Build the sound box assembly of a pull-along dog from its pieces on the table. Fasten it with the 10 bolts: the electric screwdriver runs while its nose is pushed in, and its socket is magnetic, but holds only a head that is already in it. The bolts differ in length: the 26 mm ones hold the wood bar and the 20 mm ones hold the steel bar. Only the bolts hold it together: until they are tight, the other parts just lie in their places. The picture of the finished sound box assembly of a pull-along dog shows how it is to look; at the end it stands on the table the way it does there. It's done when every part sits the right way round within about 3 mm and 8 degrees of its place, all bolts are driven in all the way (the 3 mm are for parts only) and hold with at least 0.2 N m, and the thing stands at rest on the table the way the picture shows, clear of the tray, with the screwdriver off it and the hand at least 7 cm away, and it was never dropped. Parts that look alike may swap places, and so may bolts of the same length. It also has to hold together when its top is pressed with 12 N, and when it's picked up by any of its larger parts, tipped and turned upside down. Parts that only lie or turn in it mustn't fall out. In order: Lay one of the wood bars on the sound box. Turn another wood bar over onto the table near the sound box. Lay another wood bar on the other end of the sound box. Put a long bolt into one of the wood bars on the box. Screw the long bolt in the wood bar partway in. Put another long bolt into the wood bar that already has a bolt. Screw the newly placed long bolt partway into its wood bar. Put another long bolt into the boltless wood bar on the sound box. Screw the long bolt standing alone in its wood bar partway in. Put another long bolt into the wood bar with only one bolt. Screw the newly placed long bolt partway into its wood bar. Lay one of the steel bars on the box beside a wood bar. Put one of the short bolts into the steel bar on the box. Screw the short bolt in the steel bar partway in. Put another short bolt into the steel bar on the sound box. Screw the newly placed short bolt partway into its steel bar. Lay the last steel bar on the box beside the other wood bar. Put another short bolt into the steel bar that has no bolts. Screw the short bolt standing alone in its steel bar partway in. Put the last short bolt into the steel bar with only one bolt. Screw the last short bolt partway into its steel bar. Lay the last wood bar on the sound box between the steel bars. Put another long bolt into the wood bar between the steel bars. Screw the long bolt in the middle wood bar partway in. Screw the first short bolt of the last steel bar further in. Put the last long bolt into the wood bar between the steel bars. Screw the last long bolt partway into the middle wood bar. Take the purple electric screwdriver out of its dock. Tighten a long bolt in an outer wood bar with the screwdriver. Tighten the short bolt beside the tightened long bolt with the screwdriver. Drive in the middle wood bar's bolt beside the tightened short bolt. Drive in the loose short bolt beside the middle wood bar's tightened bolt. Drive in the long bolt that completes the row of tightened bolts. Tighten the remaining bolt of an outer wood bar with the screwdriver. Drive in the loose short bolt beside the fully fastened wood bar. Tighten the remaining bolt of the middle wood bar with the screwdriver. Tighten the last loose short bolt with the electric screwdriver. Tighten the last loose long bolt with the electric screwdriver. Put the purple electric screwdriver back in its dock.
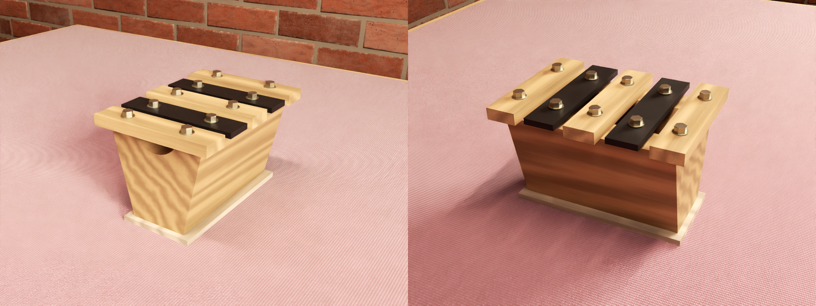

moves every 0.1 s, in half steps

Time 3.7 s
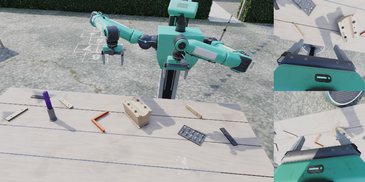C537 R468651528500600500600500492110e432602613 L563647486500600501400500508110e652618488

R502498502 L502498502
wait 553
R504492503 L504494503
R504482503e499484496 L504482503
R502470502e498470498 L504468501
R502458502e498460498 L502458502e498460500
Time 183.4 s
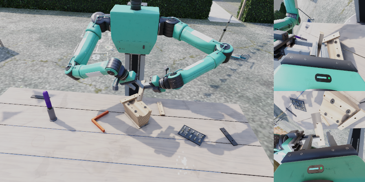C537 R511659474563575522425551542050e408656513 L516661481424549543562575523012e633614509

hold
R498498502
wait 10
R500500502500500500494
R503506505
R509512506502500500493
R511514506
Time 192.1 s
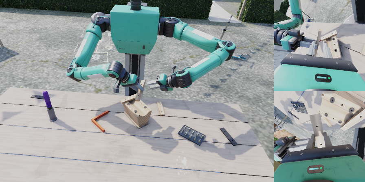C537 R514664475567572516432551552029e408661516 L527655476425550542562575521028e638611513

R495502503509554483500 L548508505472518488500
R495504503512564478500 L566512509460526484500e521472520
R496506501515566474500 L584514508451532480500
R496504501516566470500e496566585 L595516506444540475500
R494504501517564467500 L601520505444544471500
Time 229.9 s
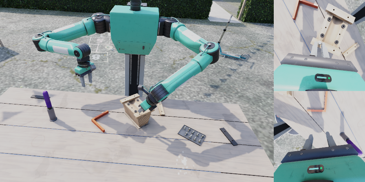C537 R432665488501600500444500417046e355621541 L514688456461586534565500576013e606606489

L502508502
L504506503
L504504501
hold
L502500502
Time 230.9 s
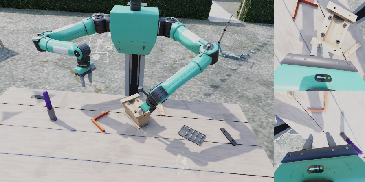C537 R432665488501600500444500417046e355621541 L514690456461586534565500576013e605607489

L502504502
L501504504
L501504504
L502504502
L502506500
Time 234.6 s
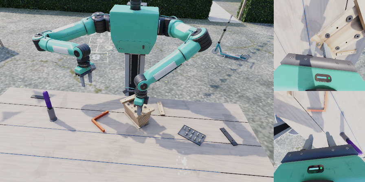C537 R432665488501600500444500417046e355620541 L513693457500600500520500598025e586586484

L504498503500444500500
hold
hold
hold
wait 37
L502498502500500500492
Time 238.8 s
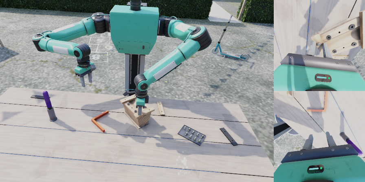C537 R432665488501600500444500417046e355621541 L513693457500600500504500600025e585585484

hold
L500496500500500500483
L500496498
hold
L502500502
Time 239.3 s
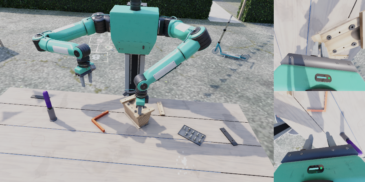C537 R432665488501600500444500417046e355621541 L513693457500600500504500600009e585585484

L502502502
hold
L502504502
hold
L502502502
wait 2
L502502502500528500500
L502502502500566500500
L502502502500588502500
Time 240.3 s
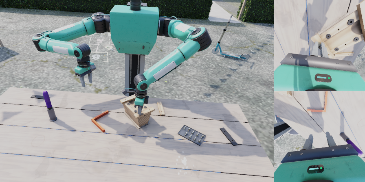C537 R432665488501600500444500417046e355621541 L513693457500600500527500596009e586586484

L502502502500592502500
L502502502500594500500
L502502502500596500500
L502502502500596500500
L502502502500594500500
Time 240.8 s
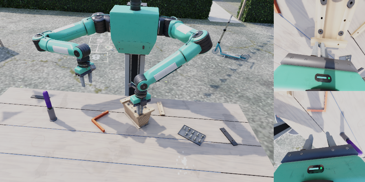C537 R432665488501600500444500417046e355621541 L513693457500600501591500541009e588589484

L502502502500594500500
L502500502500594502500
L502502502500594502500
L502502502500594500500
L502502502500594500500
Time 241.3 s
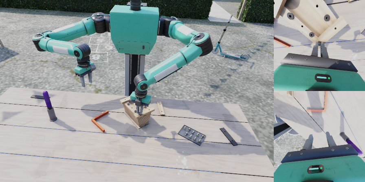C537 R432665488501600500444500417046e355621541 L513693457500600501590500456009e590592484

L502502502500594500500
L502502502500592500500
L502502502500594500500
L502502502500594500500
L502502502500594500500
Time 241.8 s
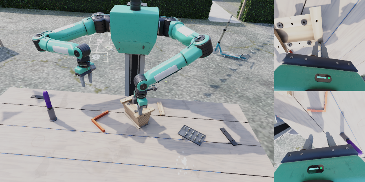C537 R432665488501600500444500417046e355621541 L513693457501600501522500403009e591595484

L502500502500592502500
L502500502500592502500
L502500502500594500500
L502500502500594500500
L502502502500592500500
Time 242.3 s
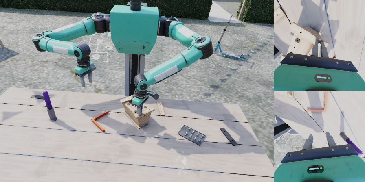C537 R432665488501600500444500417046e355621541 L513693457500600500439500421009e592597485

L502502502500592500500
L502502502500594500500
L502502502500594500500
L502502502500594500500
L502500502500592500500
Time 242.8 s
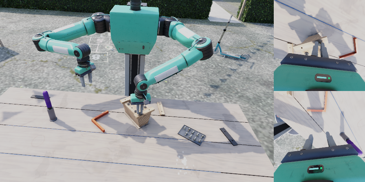C537 R432665488501600500444500417046e355621541 L513693457500600500400500496009e593598485

L502502502500594500500
L502502502500594500500
L502502502500594500500
L502502502500594500500
L502502502500572500500
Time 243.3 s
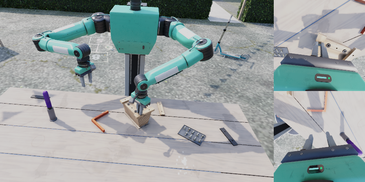C537 R432665488501600500444500417046e355621541 L513693457500600500434500575009e594600485

L502502502500534500500
hold
hold
hold
L502500502e515556507
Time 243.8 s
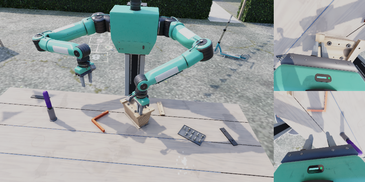C537 R432665488501600500444500417046e355621541 L513693457500600500446500584009e594600485

L502496502
L504494503
hold
hold
hold
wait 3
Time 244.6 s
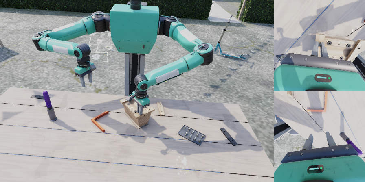C537 R432665488501600500444500417046e355620541 L513693457500600500446500584009e597606486

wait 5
L502494502500500500513
hold
hold
L502500502
hold
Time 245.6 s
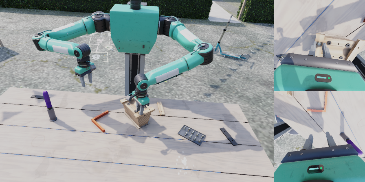C537 R432665488501600500444500417046e355620541 L513692457500600500446500584022e596606486

hold
hold
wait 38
L502496500
L502492502
L502484502
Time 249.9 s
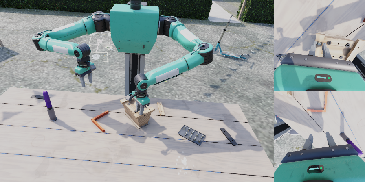C537 R432665488501600500444500417046e355620541 L513692457500600500446500584022e596606486

L503474505502498498500
L514468503505494497500
L536472503509488494500
L560488503514486490500
L582512506516484489500
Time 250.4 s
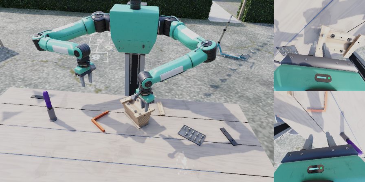C537 R432665488501600500444500417046e355620541 L522686458505599509438496579022e600603487

L593530504516482489500
L594534500515482487500
L592534499515482485503
L589536501515482485500e519512510
L589538503516480483496
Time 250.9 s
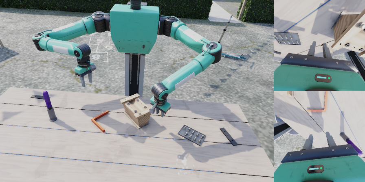C537 R432665488501600500444500417046e355620541 L547696457515596525425494566025e610606491

L595538504516480481500
L595536504516482483500
L597532502516482483500
L593530502516482481500
L589530503514482480500
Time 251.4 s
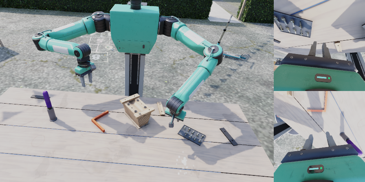C537 R432665488501600500444500417046e355620541 L573706458524587543414499551021e614612494

L579530501512484482500
L567526499509486483500e487518495
L549524499507490487500
L530522502503494493500
L516524503503498496500
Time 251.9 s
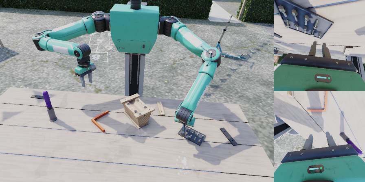C537 R432665488501600500444500417046e355619541 L587713457529581552409506542021e613616495

L506524501
L500520502
hold
hold
L500498502
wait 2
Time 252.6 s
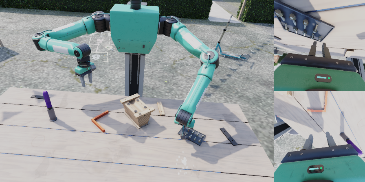C537 R432665488501600500444500417046e355619541 L587717457529580552410506542021e611619494

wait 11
L500502500
L500506500498498498500
L500508500
L502508500
L502508502
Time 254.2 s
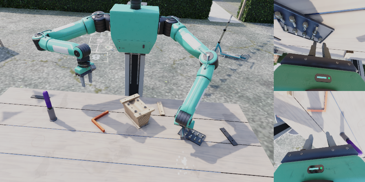C537 R432665488501600500444500417046e355619541 L587719457530580552409507541021e610620494

L500508502
L500508502
L499506504
L499506504
L502504502
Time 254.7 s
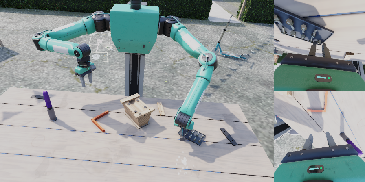C537 R432665488501600500444500417046e355619541 L586721457530580552409507541021e609622494

L502504500
hold
L500498502
hold
hold
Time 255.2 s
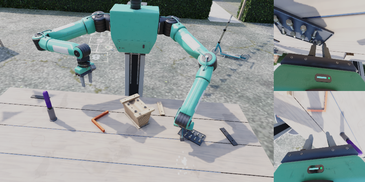C537 R432665488501600500444500417046e355619541 L586722457530580552409507541021e609622494

hold
hold
hold
hold
hold
hold
L502498502500498500479
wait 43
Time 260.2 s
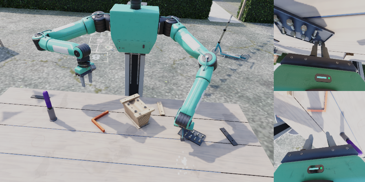C537 R432665488501600500444500417046e355619541 L587722457529580552409507541013e609622494

L500494502
L498480500498498498500
L494460499495490493500
L484440501491478484500
L471428503486466475500
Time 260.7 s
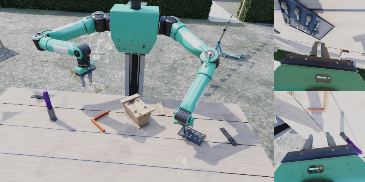C537 R432665488501600500444500417046e355619541 L584712457530580551406517529013e611618494

L456422506482454466500
L449424511479446459500
L447430512478442457500
L449438513476440457500e474464485
Re503502496 L451446513474438456500
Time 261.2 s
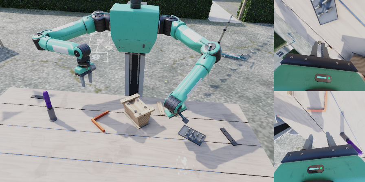C537 R432665488501600500444500417046e355619541 L570693459535578551419553475013e608607491

L449452511474440456500e467470483
Re503506496 L447460512474440456500
L446462506472442456500
L449472511472442456500e457482482
L448470508471442458500
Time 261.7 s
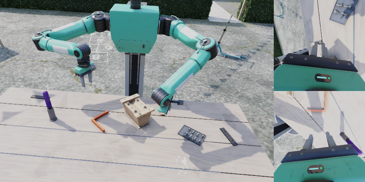C537 R432665488501600500444500417046e355619541 L556684461539576551472563427013e600599487

L448476508471442458500
L448480508472442456500
L447484510470442456500
L449488513469444457500e443484487
Re501502496 L449494513468444457500
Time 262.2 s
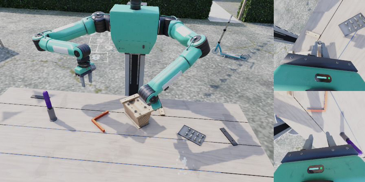C537 R432666488501600500444500417046e355620541 L541680463542574552538538416013e586595483

L449500513468444457500
L449504513469446457500
L455512512473452462500
L464512509477462471500
L474512507482472478500
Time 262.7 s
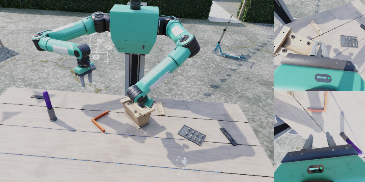C537 R431665488501600500444500417046e355619541 L529682466545572553578498437013e572594481

L487516506489482486500
L495520503494490491500
L499522504
L502520502
L504512503
